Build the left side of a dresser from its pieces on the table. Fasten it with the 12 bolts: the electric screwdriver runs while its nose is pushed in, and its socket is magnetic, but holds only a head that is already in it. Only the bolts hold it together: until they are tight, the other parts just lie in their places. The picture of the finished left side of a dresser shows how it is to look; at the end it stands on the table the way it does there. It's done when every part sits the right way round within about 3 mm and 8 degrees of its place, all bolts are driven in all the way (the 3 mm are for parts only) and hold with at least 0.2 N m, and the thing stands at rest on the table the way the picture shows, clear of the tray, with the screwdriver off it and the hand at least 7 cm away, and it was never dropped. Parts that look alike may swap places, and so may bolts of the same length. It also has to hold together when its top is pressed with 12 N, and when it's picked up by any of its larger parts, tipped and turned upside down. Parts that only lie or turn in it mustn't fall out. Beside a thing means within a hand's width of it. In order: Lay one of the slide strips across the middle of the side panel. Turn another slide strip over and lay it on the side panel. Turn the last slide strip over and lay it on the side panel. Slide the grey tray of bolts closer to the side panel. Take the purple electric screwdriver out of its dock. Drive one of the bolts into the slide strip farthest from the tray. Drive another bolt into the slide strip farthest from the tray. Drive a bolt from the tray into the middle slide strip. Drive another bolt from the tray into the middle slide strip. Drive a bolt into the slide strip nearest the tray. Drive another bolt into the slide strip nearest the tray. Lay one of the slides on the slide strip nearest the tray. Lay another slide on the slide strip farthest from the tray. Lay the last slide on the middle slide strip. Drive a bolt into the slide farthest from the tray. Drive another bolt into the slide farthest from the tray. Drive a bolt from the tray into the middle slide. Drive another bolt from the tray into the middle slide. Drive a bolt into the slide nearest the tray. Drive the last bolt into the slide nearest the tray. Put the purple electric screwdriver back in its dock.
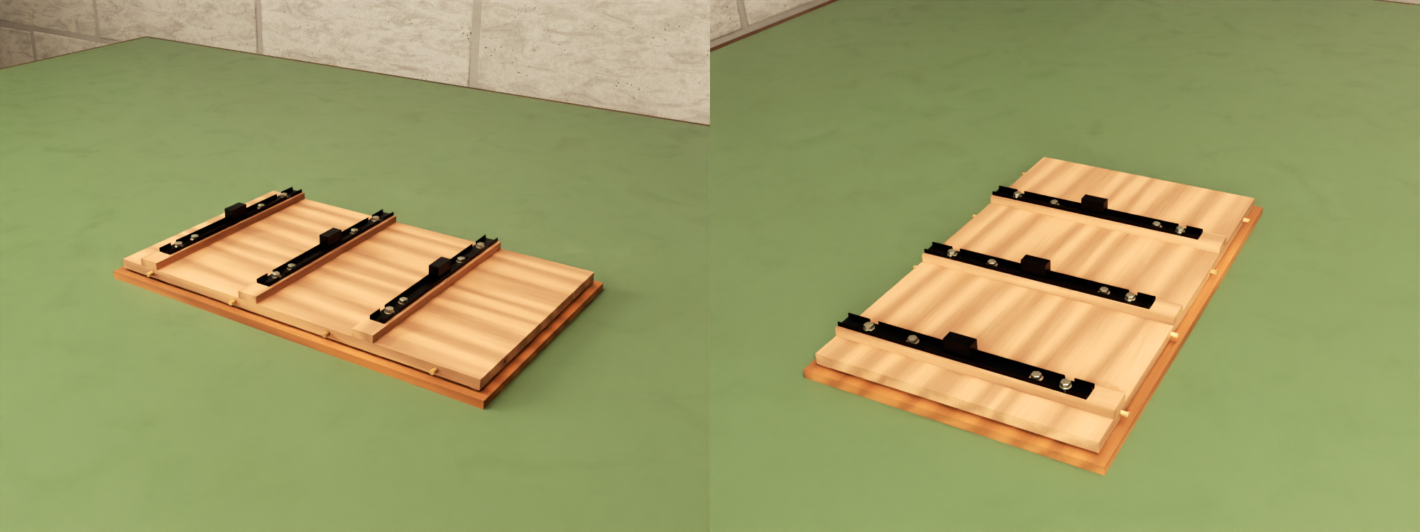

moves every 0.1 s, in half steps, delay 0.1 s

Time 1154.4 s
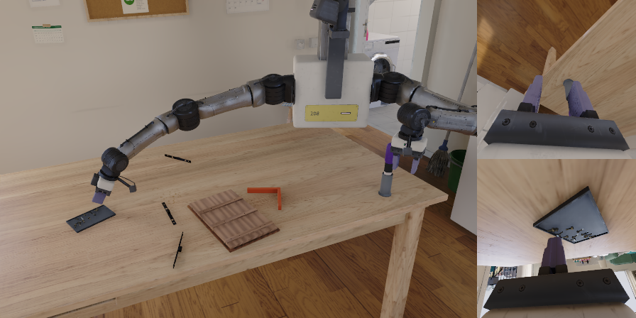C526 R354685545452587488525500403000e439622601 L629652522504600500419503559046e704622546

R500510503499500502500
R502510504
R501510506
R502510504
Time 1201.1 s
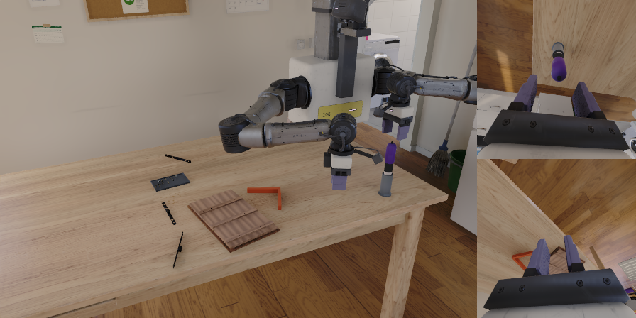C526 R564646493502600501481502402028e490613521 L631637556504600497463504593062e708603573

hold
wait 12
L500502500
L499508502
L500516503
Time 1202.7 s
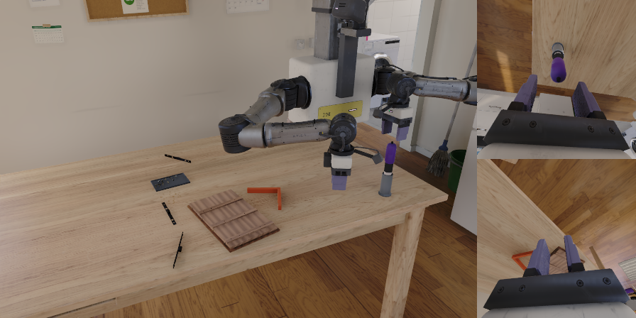C526 R564646493502600501481502402028e490613521 L631638556504600497464504593062e708603573

L503526502
L503536502500500500488
L500548503
L497552500
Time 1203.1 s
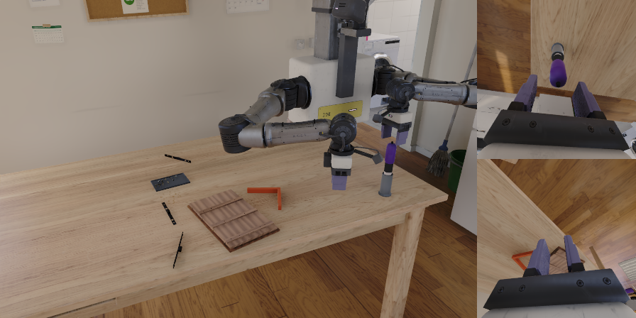C526 R564646493502600501481502402028e490613521 L631644557504600497464504593062e709608574

L497550500
L499542502
L502532501
L503524500
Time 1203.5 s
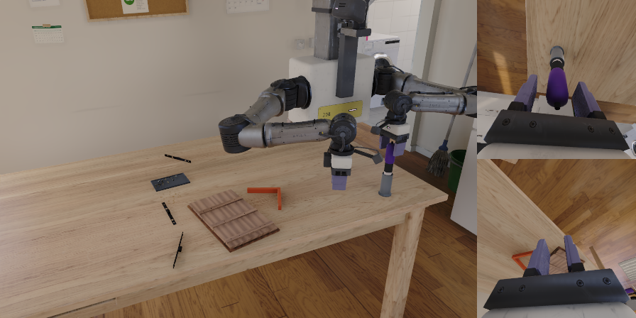C526 R564646493502600501481502402028e490613521 L631654557504600497464504593062e709614574

L501516498
L498508499
hold
hold
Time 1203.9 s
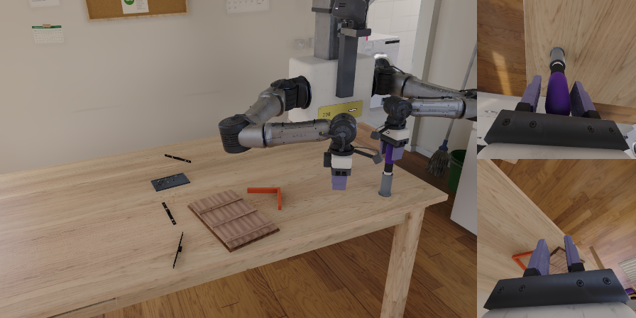C526 R564646493502600501481502402028e490613521 L631657557504600497464504593050e709616575

L500500500500500500460
L500500500500500500460
L500500500500500500460
hold
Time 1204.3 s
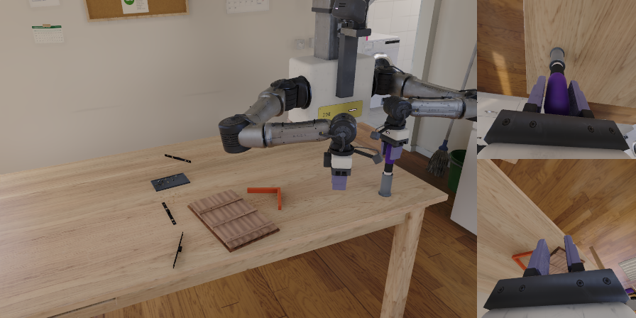C526 R564646493502600501481502402028e490613521 L631657557504600497464504593036e709616575

L501498498
L501494498
L501484498
L503468500
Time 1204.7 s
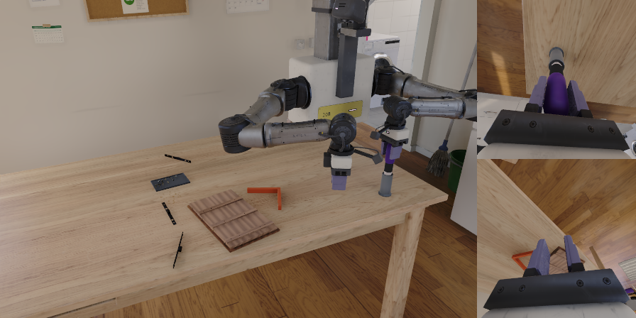C526 R564646493502600501481502402028e490613521 L631656557504600497464504593035e709615575

L502452501
L499442502
L499436502
L500432500
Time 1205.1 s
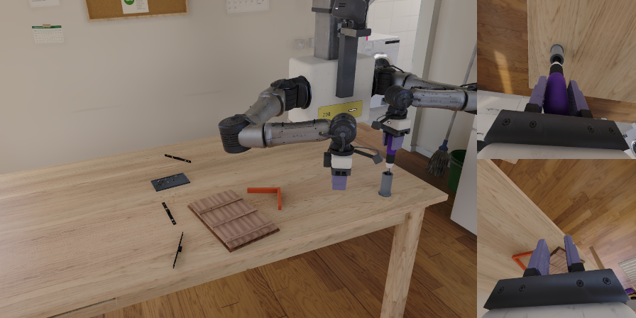C526 R564646493502600501481502402028e490613521 L631645558504600497464504593035e708608574

L503432500
L502440497
L500450497
L498464499
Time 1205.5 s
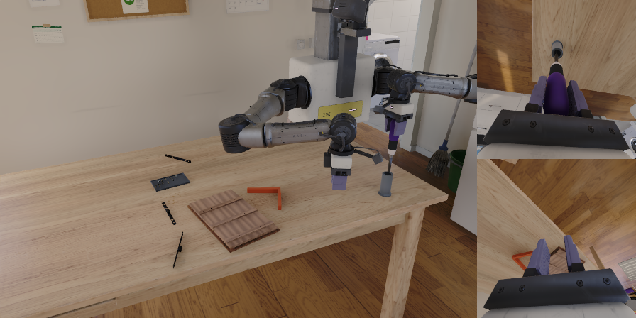C526 R564646493502600501481502402028e490613521 L631632557504600497464504593035e708600574

L500478500
hold
hold
hold
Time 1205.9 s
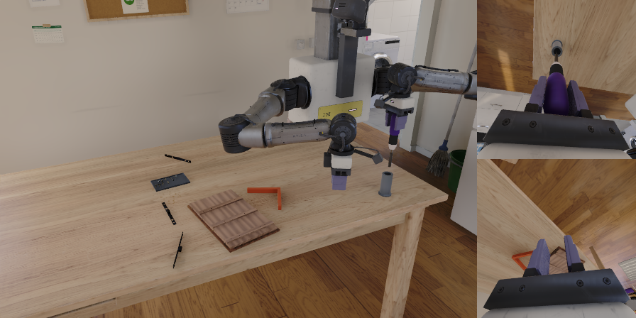C526 R564646493502600501481502402028e490613521 L631629557504600497464504593035e708598574

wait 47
B500500498
B500500493
B500500485
B501500476
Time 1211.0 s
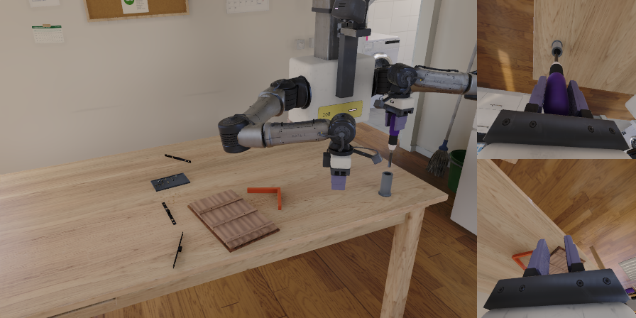C526 R562646493502600501480502402028e488613523 L630629557504600497465504594035e706598571

B501500468
B501500460
B501501453
B502501447
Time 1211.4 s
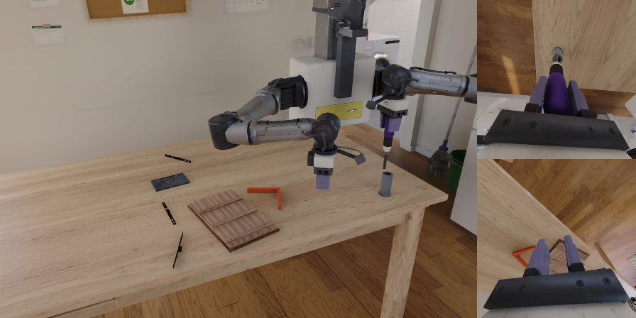C526 R548646496502600501470502405028e476613535 L622629552504600497475504597035e699598557

B502500441
B502500435
B502500430
B503501426
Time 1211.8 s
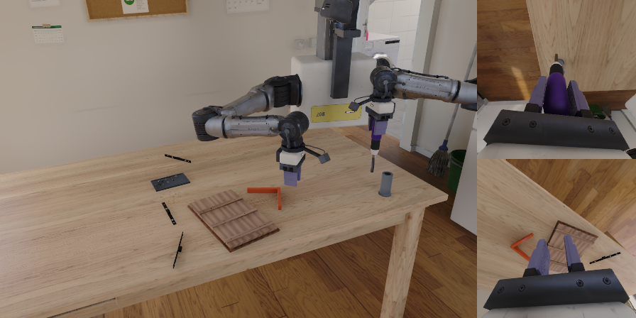C526 R524646505502600501453502412028e460613557 L607629546503600496493504600035e683598537

B503501422
B503501419
B502501417
B502502417
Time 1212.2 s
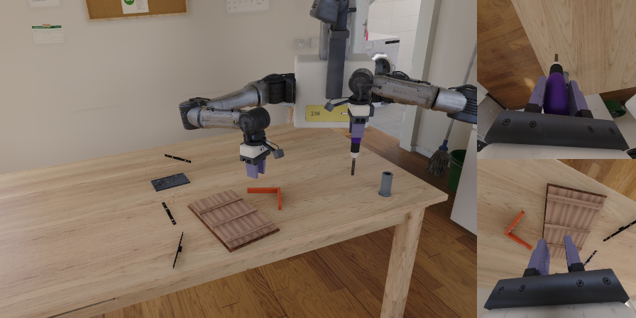C526 R496646522502600500433502425028e446613588 L587629543502600495517504599035e658598515

B502502417
B503502416
B503502417
B502502420
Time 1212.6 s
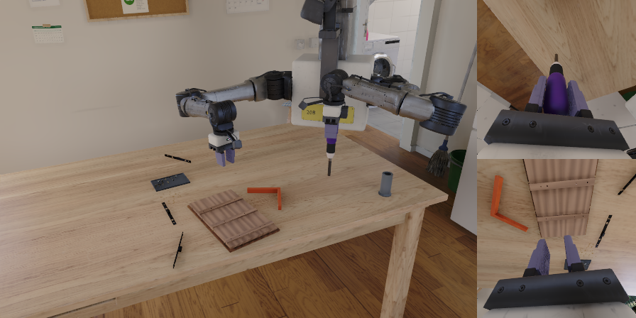C526 R473646547502600500417502444028e441613623 L566629544501600495541504591035e628598500

B501502423
B501501427
B502501432
B501502437
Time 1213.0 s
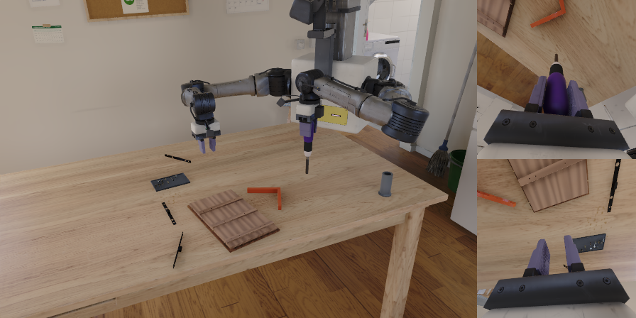C526 R458646574502600499407502464028e443613655 L548629551500600495560504580035e599598494

B501502442
B501502448
B500501455
B500501463
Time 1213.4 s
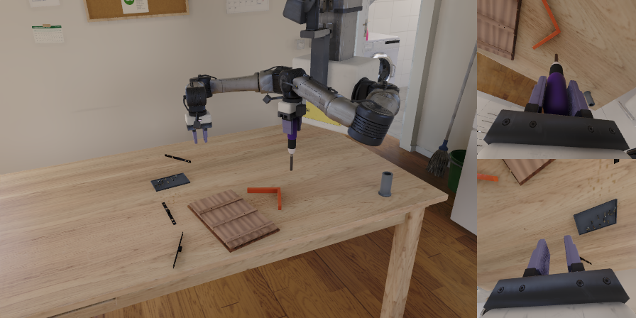C526 R451646596502600499402502481028e450613677 L536629558499600495573504569035e578598493

B501501470
B501501478
B500500487
B500500495
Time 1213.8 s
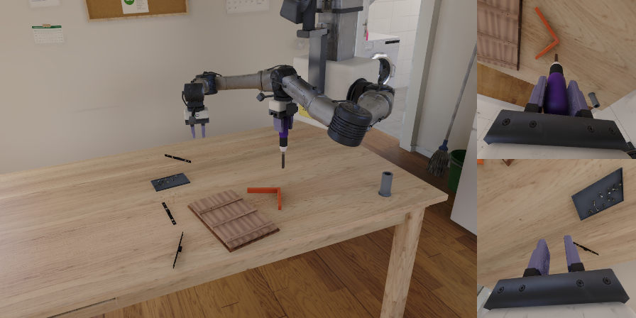C526 R449646607502600499401502489028e454613686 L530629562498600495578504562035e568598494

hold
hold
hold
hold
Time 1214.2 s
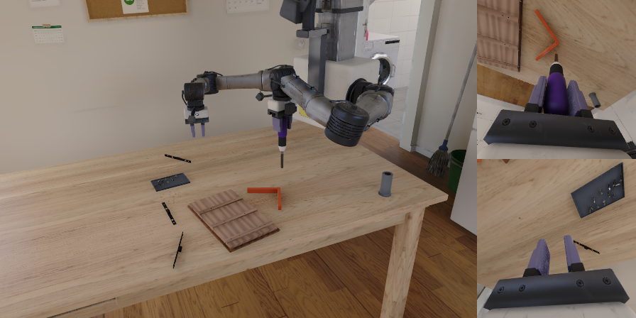C526 R449646607502600499401502489028e454613686 L530629562498600495578504562035e568598494

hold
hold
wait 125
R497504500 L497496498
R490510500504498501500 L489492491e504488498
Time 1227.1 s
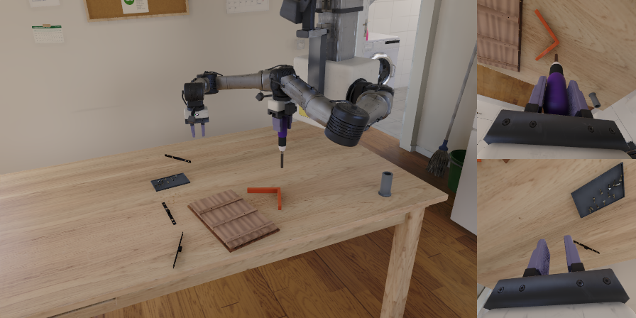C526 R448647608502600499401502489028e454613686 L530629562498600495578504562035e568598494

R480524500510494503500 L474486485e507470501
R465540496515490504500 L454478474e503466502
R455556493519488505500 L437472466
R445566493524486508500 L427470461e493472509
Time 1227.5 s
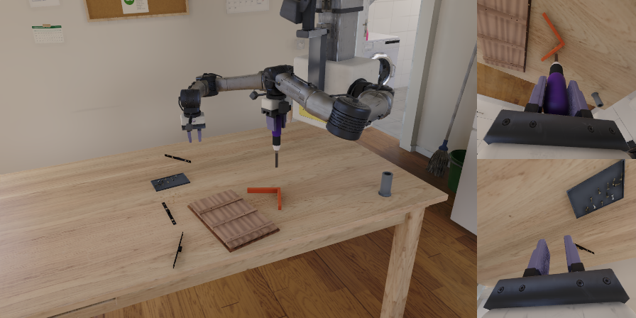C526 R442654607499600509401501483028e453615681 L521625557499600495578504562035e568593495

R440576496525484510500 L423472455e496464512
R438574498527482508500 L425466449
R436572498527482508500 L424464451
R435574495527482511500 L419464455e473482522
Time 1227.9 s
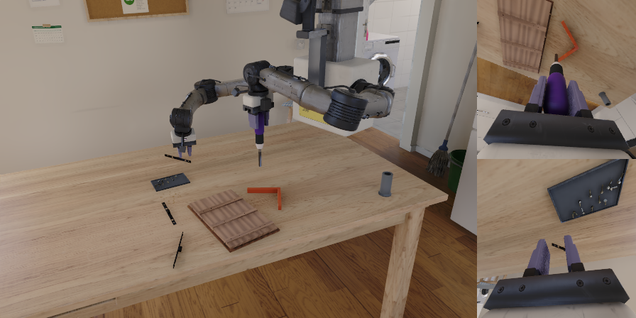C526 R428670606492596528404500471028e453620670 L505619547499600495578504562035e566588498

R439572493525484510500 L418466456500500500500e471468528
R449564494522486507500 L420466453e473458532
R458550495518488506500 L423466453
R470534497512492507500 L429468460
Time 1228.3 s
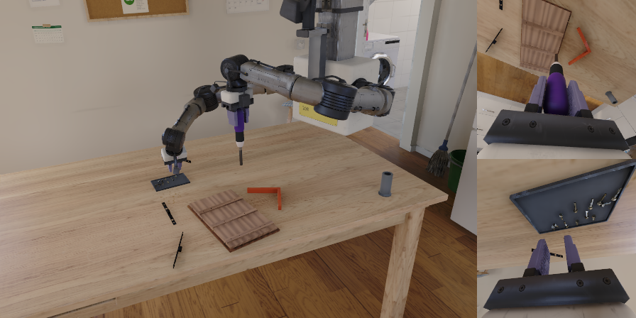C526 R417683605483589542408501461028e454624658 L487612537499600496578503562035e559581504

R481520498506496505500 L442478470
R492508501503498502500 L459484481
L477490490
hold
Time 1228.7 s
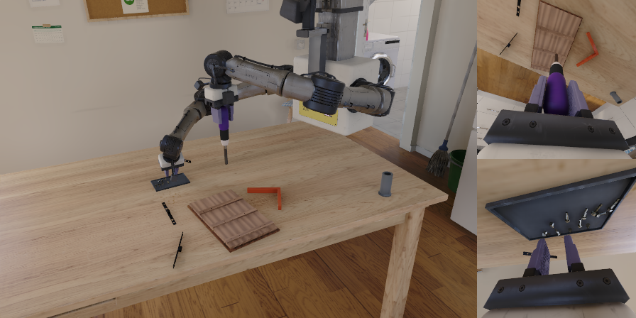C526 R415686605481587545409501459028e454626655 L478608532499600495578504562035e554580510

L498498499
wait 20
R500500500500500500480
R501502498
R501506498
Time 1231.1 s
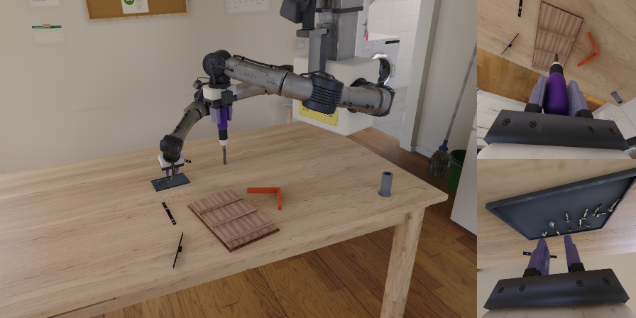C526 R415686605480587545409500459028e454626655 L478608532499600495578504562035e554580510

R501510498
R500512500
R502510501
R502510501
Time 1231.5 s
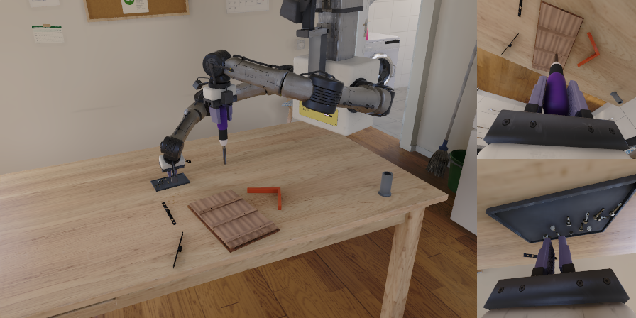C526 R415688605480587545409501459006e455627655 L478608532499600495578504562035e554580510

R500510500
R498510499
R500508500
R500508500
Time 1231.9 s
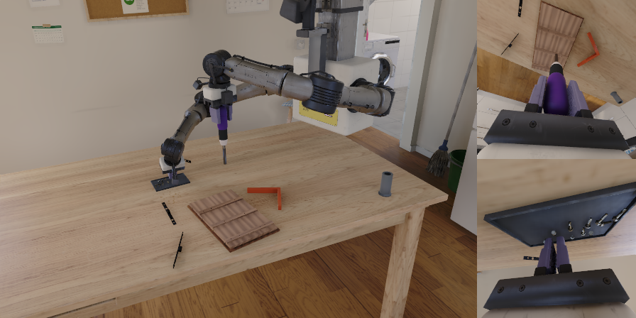C526 R415690605480587545409500459006e455628655 L478608532499600495578504562035e554580510

R500508500
R500508500
R500506500
R500500500
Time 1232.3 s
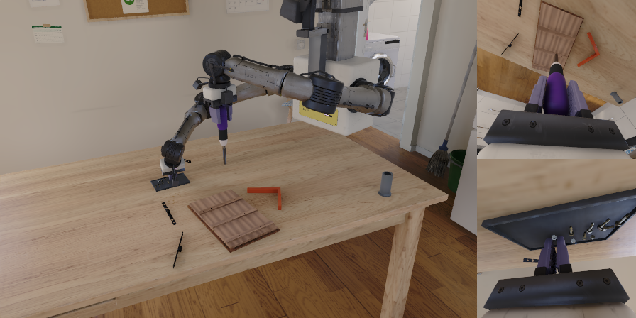C526 R415691605480587545409501459006e455629655 L478608532499600495578504562035e554580510

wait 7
R500500500500500500497
hold
hold
hold
hold
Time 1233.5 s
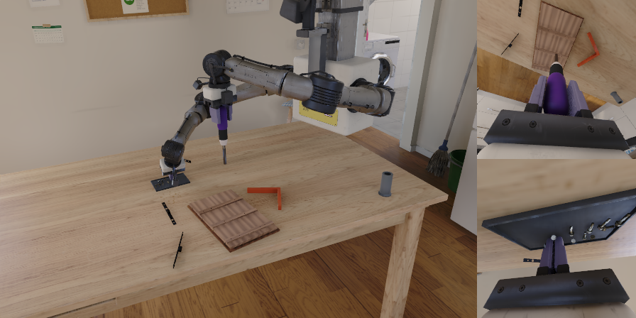C526 R415691605480587545409500459002e455629655 L478608532499600495578504562035e554580510

hold
R498498499
R498496499
R500490500
R500482500
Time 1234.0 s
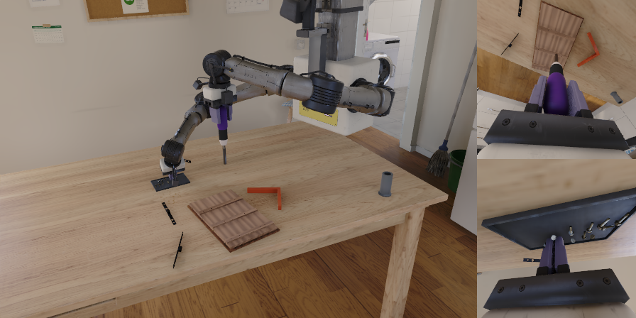C526 R415691605480587545409501459002e455628655 L478608532499600495578504562035e554580510

R500474500
R498468499
R500470500
R500484500
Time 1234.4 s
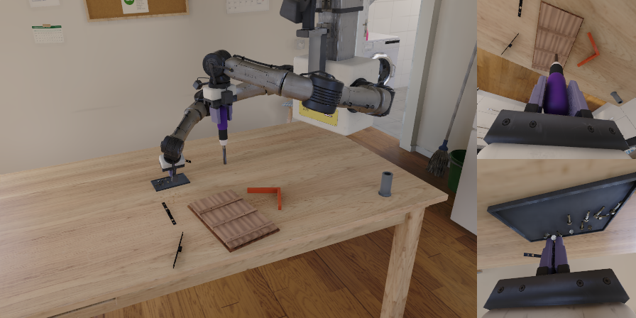C526 R415685605480587545409500459002e454625656 L478608532499600495578504562035e554580510

hold
hold
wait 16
R498498499498498499500 L499498502
R500494497 L497498510
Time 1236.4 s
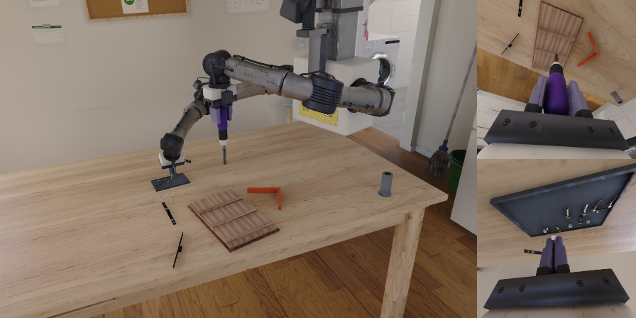C526 R415684605480587545409501459002e454625656 L478608532499600495578504562035e554580510

R501490496494500501500 L494496521
R500486487487498500500 L491494534
R499486482480496500500 L490494543
R499488472473496499500 L488494549
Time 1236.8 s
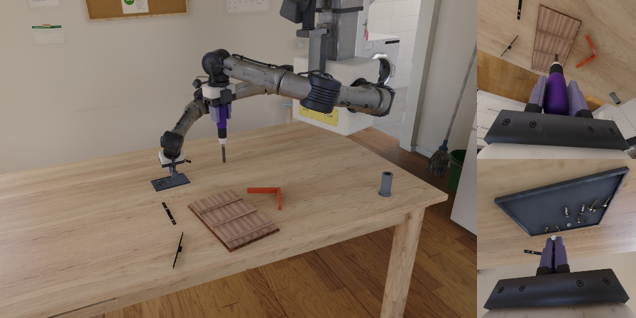C526 R415682603480590538410498457002e454624659 L477608538499600495578504562035e551580513

R501492466467496500500 L487496546
R501492466464496500500 L491496534
R503492467464494500500 L497498520
R505490464463494499500 L500498510
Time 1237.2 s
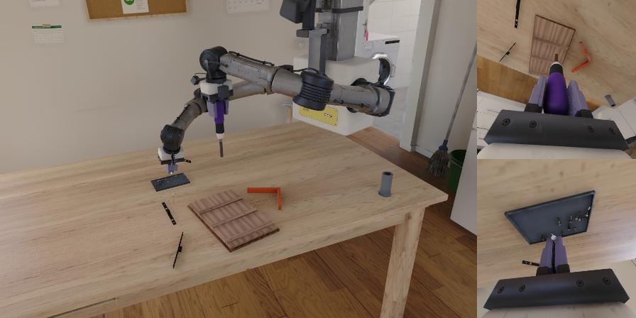C526 R415680596479597515411487457002e454625664 L475607546499600495578504562035e547579517

R509492462463494499500
R512492461463494502500
R515490464463494502500
R518490464463494499500e502508530
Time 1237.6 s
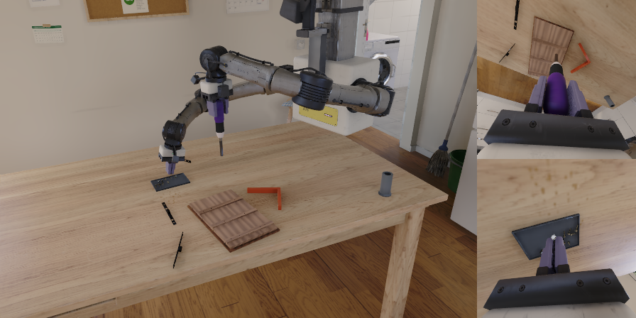C526 R418679588479597487413475458002e454627670 L475607547499600495578504562035e547579517

R520488465463494499500
R520488468464494500500
R523488470463494502500
R525486471462494501500
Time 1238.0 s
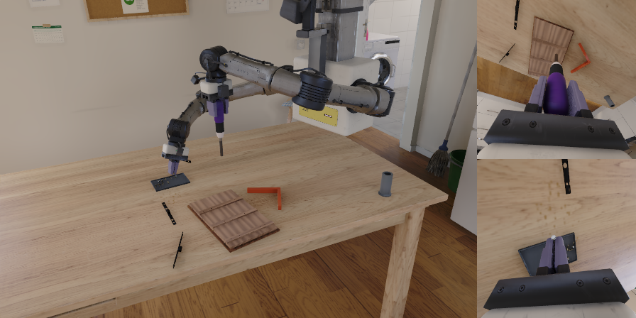C526 R422677581480590461415464462002e455630676 L475607547499600495578504562035e547579517

R528486474463494499500
R530486475463494499500
R532486475463494499500
R534486476464494500500
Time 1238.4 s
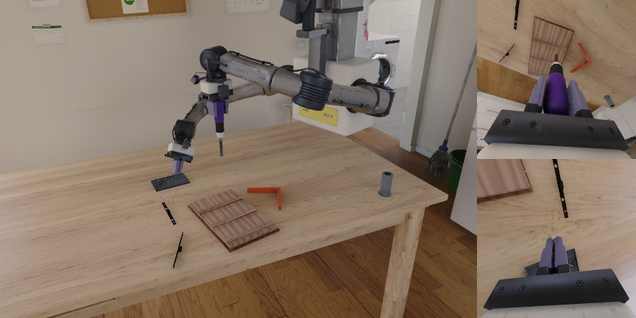C526 R428674575482576437416455470002e457635682 L475607547499600495578504562035e547579517

R537484478464494500500
R540486481462494501500
R544484483462494501500
R545484482464494500500
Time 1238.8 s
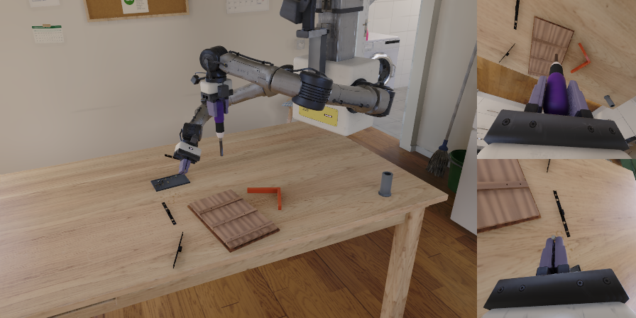C526 R436671570485556418417448479002e460641687 L475607547499600495578504562035e547579517

R546482480463494499500
R549484482463494499500
R551486489464494500500
R556484493463494502500
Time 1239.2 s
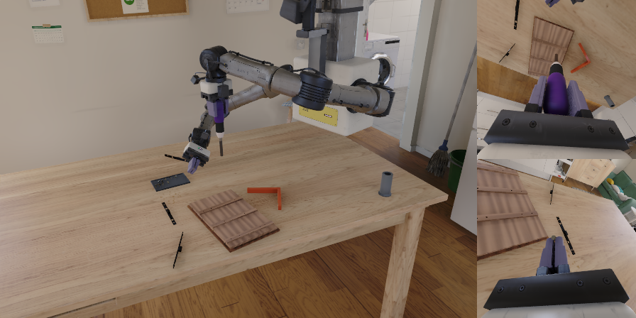C526 R447668566489532406418444491002e465650690 L475607547499600495578504562035e547579517

R559484495462494501500
R561486497463494499500
R558486497464494500506
R551486496467496500500
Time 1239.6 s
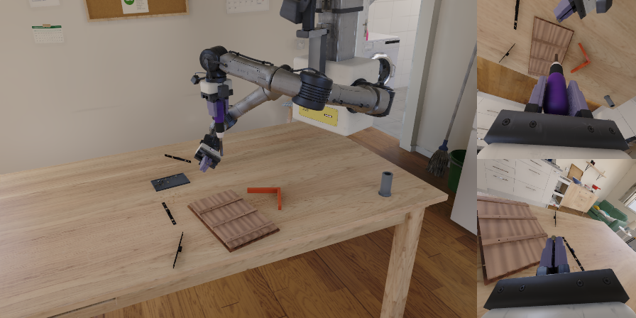C526 R459665565493505400418443502002e475664692 L475607547499600495578504562035e547579517

R541488499474496500500
R527492501483498499500
R513494500490498500500
hold
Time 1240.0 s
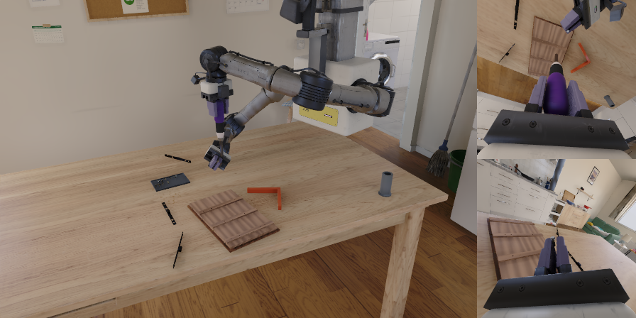C526 R467663565495488401418444510006e481671691 L475607547499600495578504562035e547579517

R501500498497500500500
hold
R500500500500500500500
hold
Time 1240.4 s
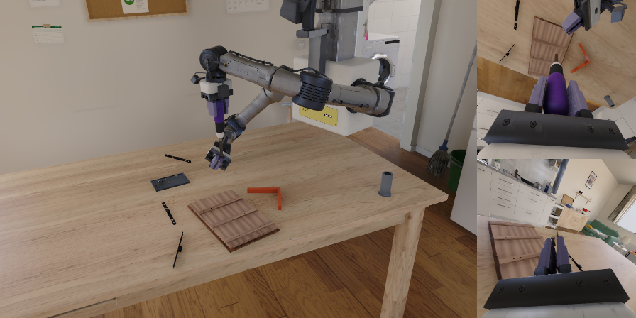C526 R467663564496487401418444511006e481671691 L475607547499600495578504562035e547579517

hold
hold
hold
hold
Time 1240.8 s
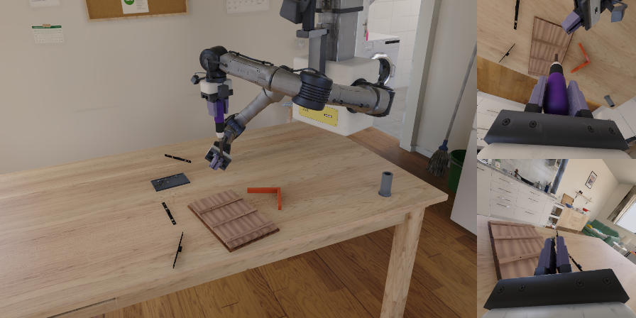C526 R467662564496487401418444511006e481671691 L475607547499600495578504562035e547579517

R500500500
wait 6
R500500500500500500494 L499498502
R501500498501500496500 L497500508
R501500498502500491500 L495502516
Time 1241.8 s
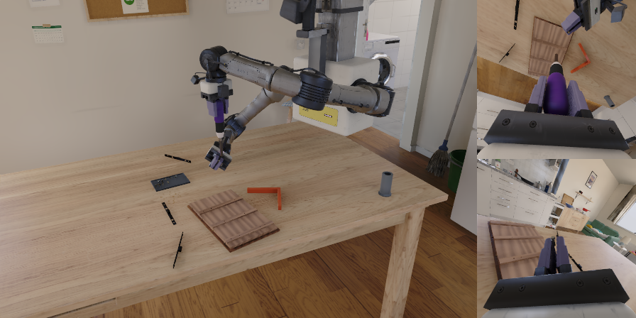C526 R467663564496487401417445511006e482671691 L474607547499600495578504562035e547579517

R502500501502498481500 L491506528e489496514
R503502502502498474500 L488512539
R502502501505498468500 L485514549
R504502498505498464500 L485514555
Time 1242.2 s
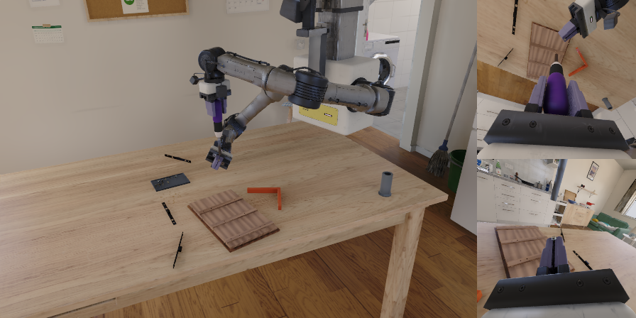C526 R468663565495490401408461508002e482672691 L472610555499600495578504562035e543580522

R506500499504498462500 L485508549
R504500501504498462500 L489506534
R504500501503498464500 L495502519
R506502499503498467500 L498500509
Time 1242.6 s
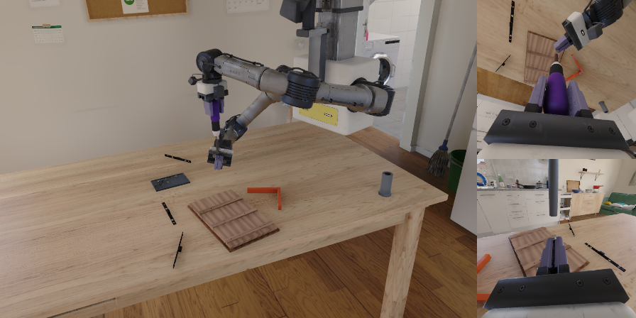C526 R470663565495495400401487506002e484674691 L470612563499600495578504562035e540581527

R504502498504498475500
R501500498504498482500
hold
R498500499500500497500
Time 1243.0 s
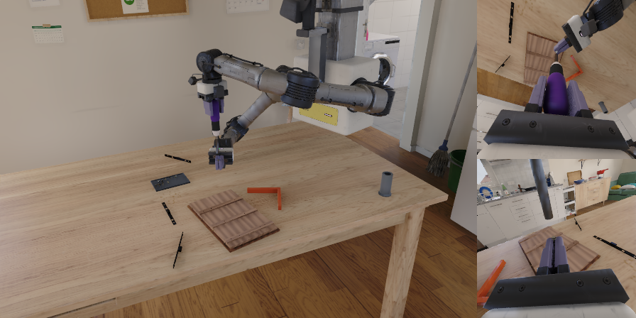C526 R471663565495498400400501505002e485674690 L470612564499600495578504562035e540581527

hold
R501500498
hold
hold
